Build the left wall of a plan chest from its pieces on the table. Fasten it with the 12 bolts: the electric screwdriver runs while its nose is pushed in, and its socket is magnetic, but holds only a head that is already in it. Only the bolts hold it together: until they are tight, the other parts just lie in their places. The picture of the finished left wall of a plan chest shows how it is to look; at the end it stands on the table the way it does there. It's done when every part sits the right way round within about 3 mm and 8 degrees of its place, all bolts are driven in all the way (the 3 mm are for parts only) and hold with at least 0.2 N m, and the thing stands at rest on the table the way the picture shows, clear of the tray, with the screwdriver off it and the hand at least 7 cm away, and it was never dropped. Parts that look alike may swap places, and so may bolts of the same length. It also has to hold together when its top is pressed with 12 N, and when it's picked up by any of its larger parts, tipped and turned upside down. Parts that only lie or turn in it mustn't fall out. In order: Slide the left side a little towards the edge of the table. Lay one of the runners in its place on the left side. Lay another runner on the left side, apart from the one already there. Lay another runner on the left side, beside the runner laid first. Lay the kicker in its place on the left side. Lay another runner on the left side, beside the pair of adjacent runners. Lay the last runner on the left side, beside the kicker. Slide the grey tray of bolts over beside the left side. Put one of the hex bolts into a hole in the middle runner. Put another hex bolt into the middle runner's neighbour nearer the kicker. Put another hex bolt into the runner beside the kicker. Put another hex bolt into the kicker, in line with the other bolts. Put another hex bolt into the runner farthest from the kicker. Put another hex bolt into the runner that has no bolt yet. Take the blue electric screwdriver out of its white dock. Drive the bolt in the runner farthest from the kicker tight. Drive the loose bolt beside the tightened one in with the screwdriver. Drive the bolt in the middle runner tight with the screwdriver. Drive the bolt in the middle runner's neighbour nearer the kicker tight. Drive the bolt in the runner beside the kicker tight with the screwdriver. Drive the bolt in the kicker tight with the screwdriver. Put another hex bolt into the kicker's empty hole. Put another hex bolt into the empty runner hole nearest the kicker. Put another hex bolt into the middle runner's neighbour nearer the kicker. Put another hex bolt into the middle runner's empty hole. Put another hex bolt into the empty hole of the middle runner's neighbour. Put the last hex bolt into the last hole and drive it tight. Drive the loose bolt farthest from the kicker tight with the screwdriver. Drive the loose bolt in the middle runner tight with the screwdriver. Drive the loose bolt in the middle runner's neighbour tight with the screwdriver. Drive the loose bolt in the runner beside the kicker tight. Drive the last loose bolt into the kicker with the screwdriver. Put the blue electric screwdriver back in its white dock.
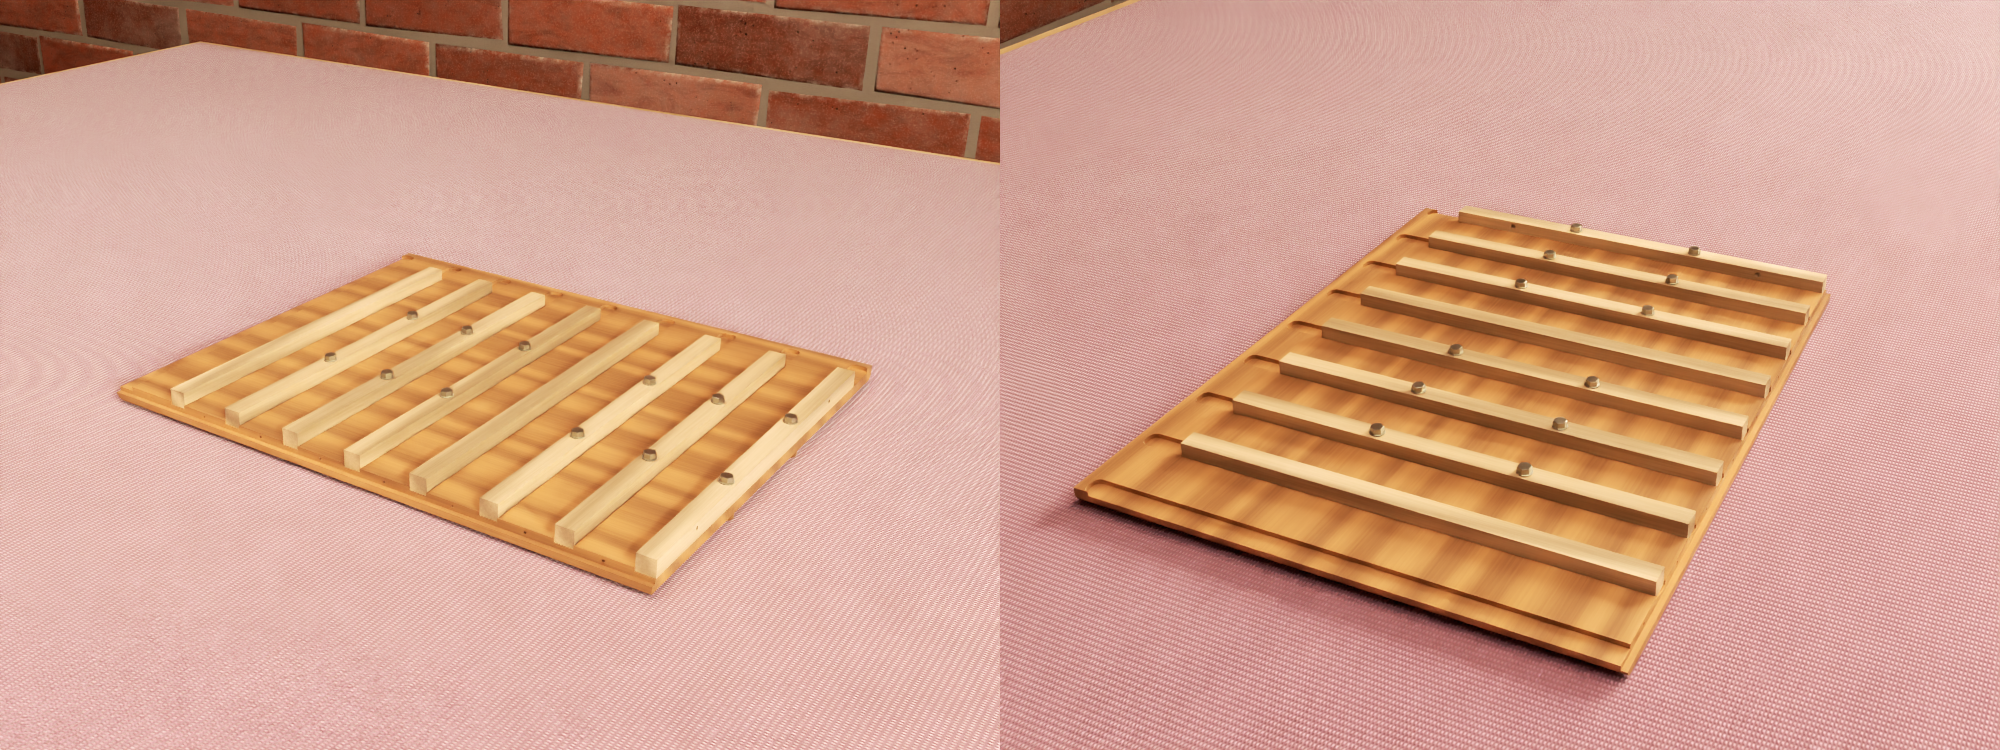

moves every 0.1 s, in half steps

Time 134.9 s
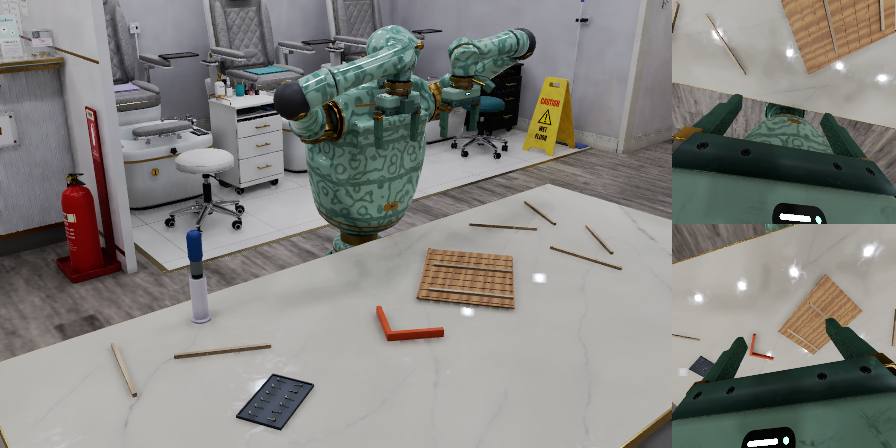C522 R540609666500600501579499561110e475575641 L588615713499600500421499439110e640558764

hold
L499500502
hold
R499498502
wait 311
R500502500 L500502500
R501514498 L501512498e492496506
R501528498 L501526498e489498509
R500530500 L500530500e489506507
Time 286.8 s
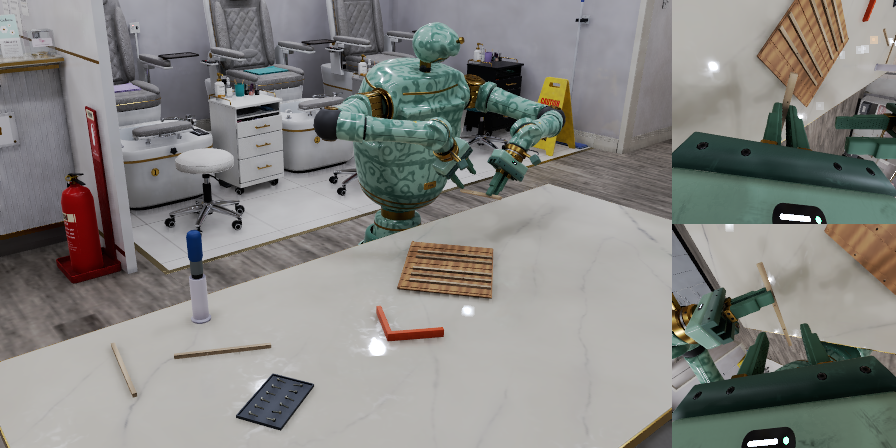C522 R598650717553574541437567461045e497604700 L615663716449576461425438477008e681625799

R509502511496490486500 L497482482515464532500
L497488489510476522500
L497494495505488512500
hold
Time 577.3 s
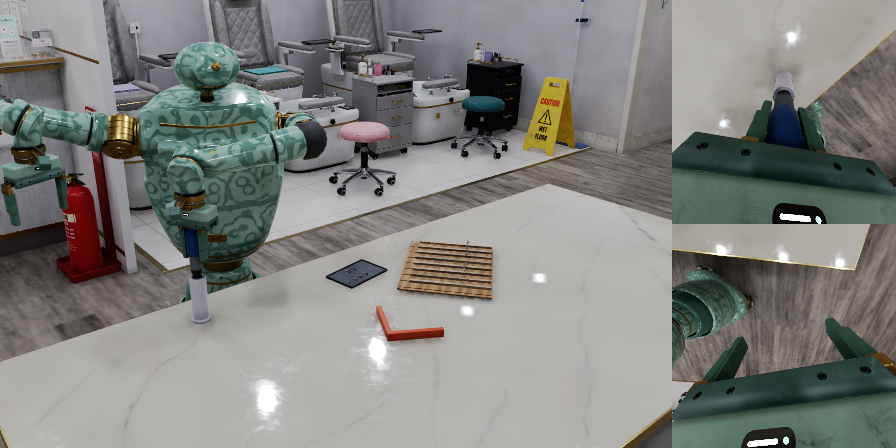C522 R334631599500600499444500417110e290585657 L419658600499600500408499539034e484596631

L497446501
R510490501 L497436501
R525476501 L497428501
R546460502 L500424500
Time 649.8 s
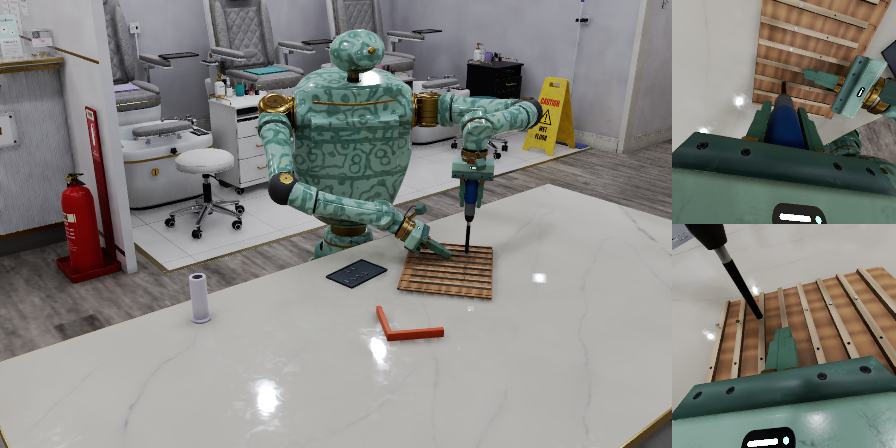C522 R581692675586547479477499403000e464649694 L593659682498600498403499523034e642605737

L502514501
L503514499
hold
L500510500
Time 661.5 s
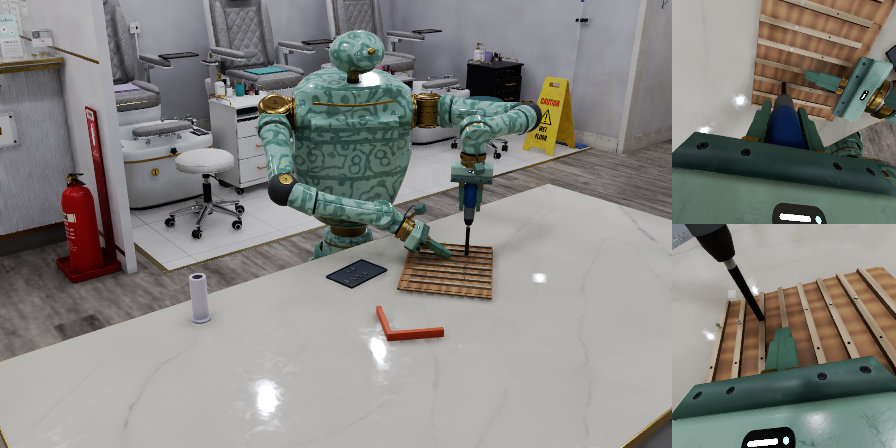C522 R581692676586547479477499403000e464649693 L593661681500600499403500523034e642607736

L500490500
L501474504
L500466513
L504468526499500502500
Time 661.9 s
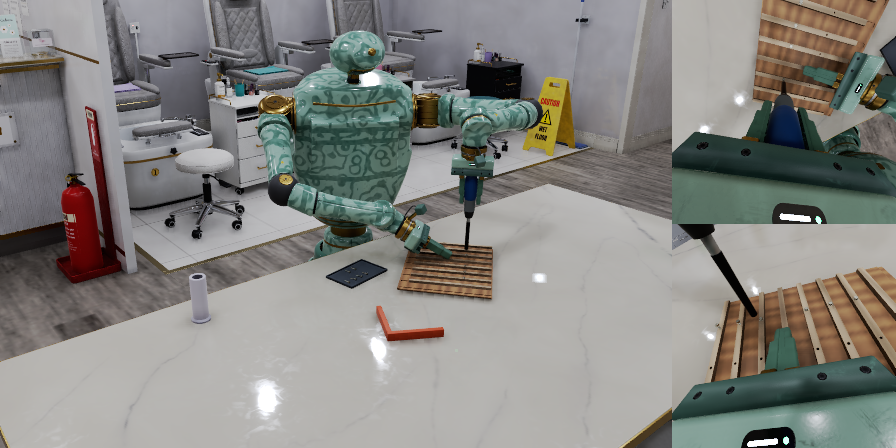C522 R581692675586547479477499403000e464649693 L593656683499600499403499523034e642605737

L510484543
L511500543
L510510528
L505512510
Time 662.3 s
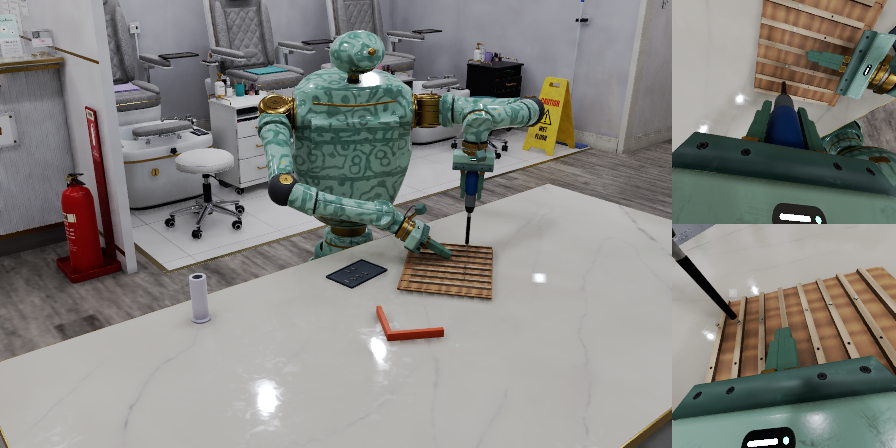C522 R581692675586547479477499403000e464649693 L595656691498600498403499523034e646605744

L501506503
hold
hold
hold
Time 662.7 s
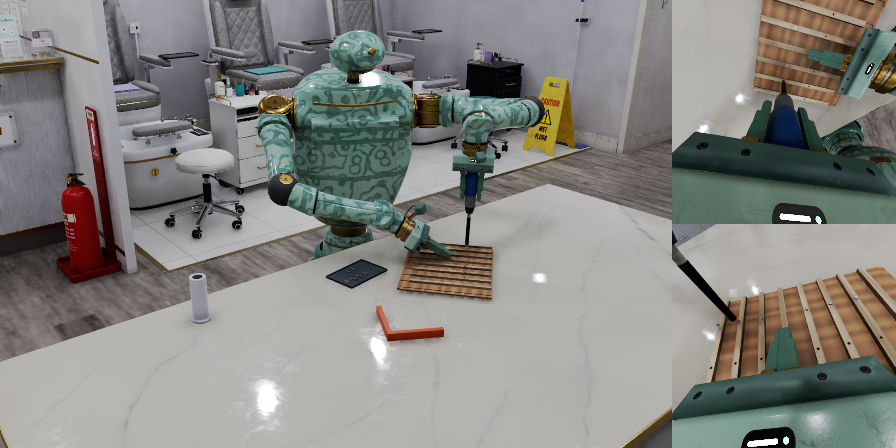C522 R581692675586547479477499403000e464649693 L595656691498600499403499523034e646606744

hold
hold
hold
hold
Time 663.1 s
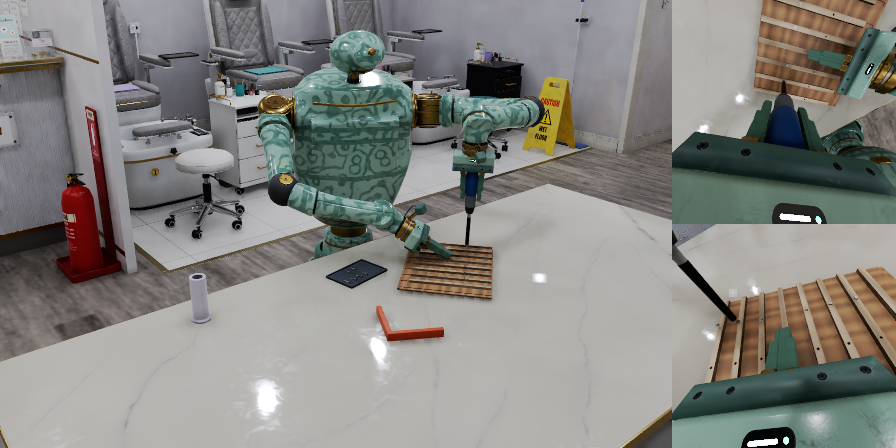C522 R581692675586547480477499403000e464649693 L595656691498600499403499523034e646606744

hold
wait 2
L503502497
L503506497
L501510498
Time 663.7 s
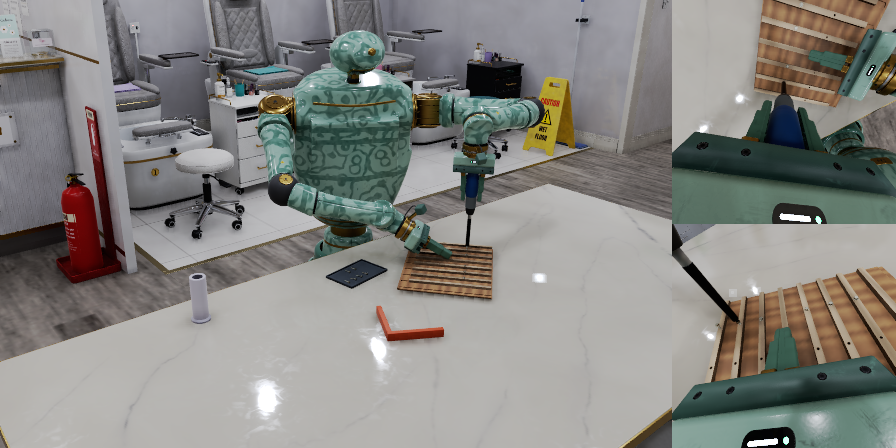C522 R581692675586547480477499403000e464649693 L596657691499600499403499523034e646606744

L501512498
L501512498
L500514500
L500514500
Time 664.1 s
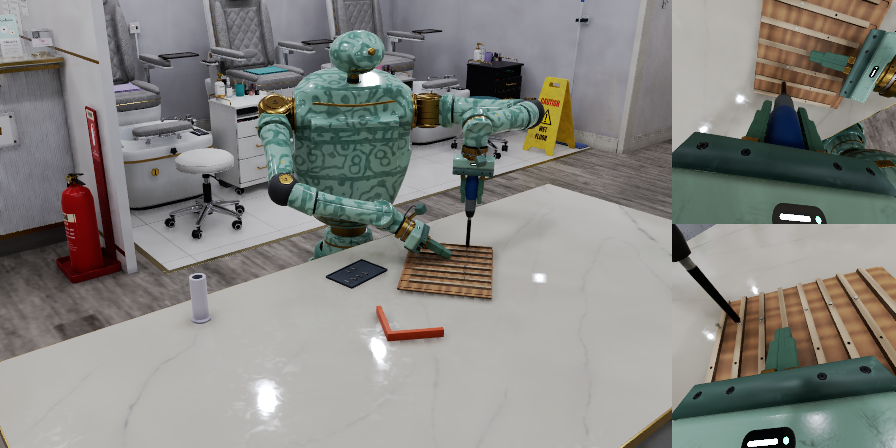C522 R581692676586547479477499403000e464649693 L596659691499600498403499523034e646607744

hold
hold
L503512499
hold
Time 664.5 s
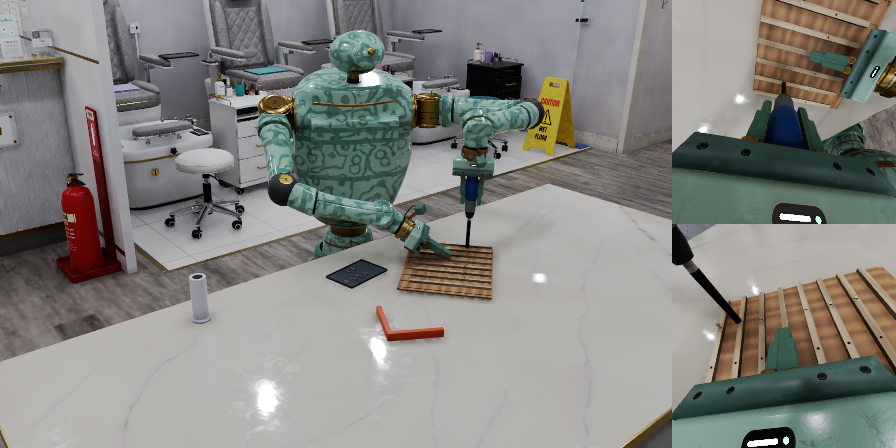C522 R581692676586547479477499403000e464649693 L596660691499600498403499523034e646607744

L500510500
L500512500
hold
L503512499
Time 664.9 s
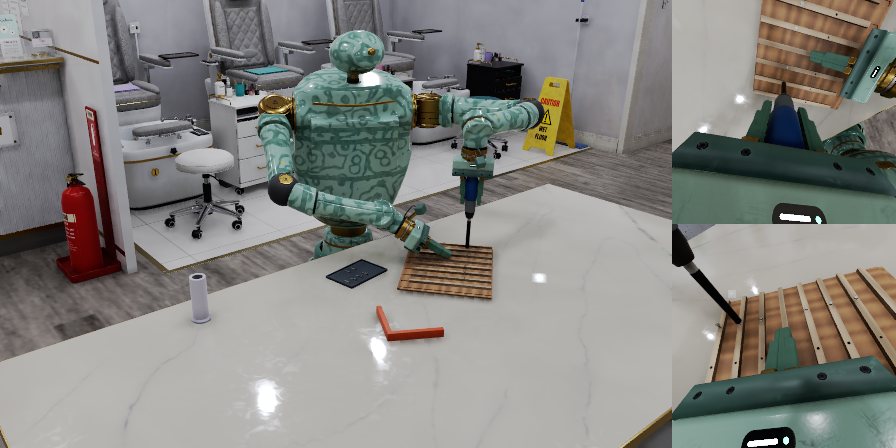C522 R581692676586547479477499403000e464649693 L595660691499600498403499523034e646607744

hold
hold
L500512500
hold
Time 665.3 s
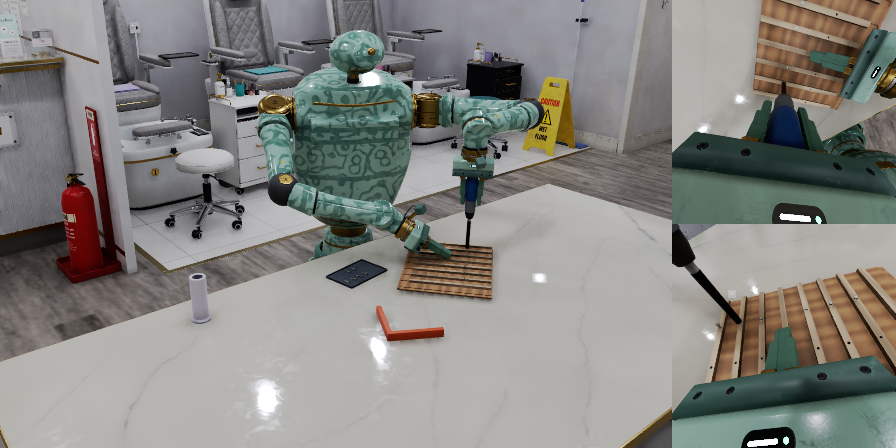C522 R581692676586547479477499403000e464649693 L595660691499600498403499523034e646607744

hold
Le499518502
L502512501
hold
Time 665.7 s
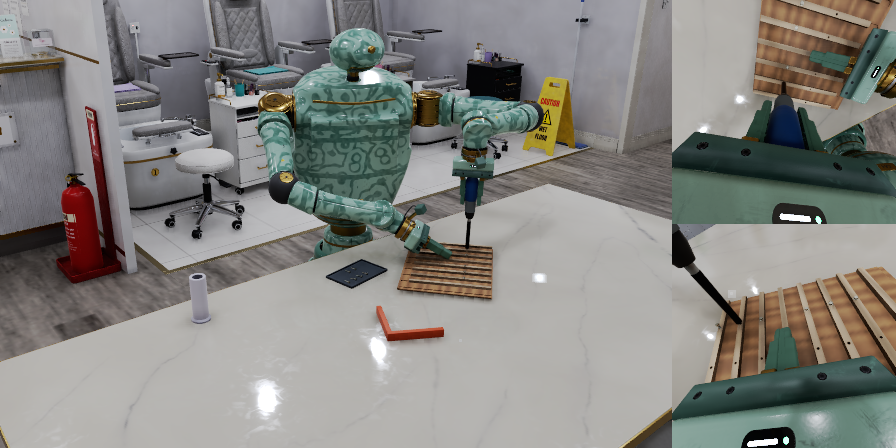C522 R581692676586547479477499403000e465648694 L596660691499600498403499523034e646609744

L503514499
hold
hold
hold
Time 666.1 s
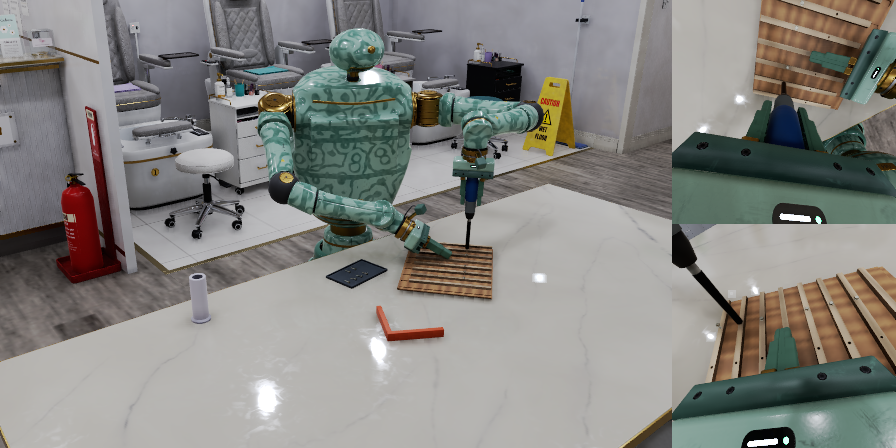C522 R581692676586547480477499403000e465648694 L596660691499600498403499523034e646609744

hold
hold
hold
hold
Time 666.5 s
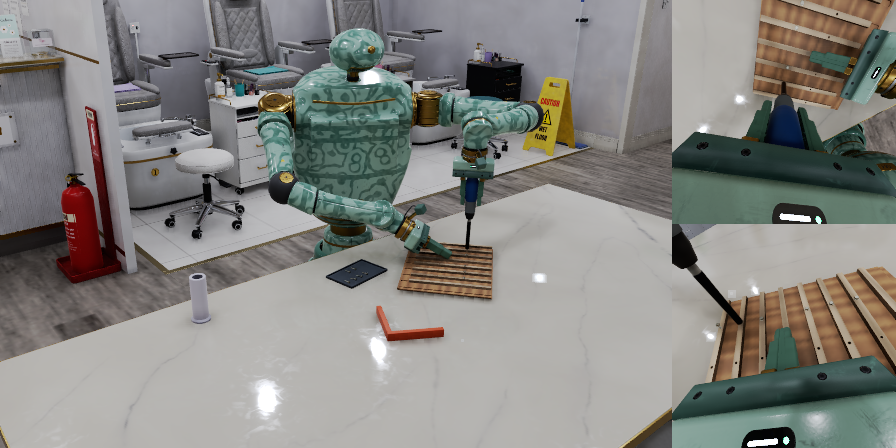C522 R581692676586547480477499403000e465648694 L596660691499600498403499523034e646609744

L500514500
hold
hold
hold
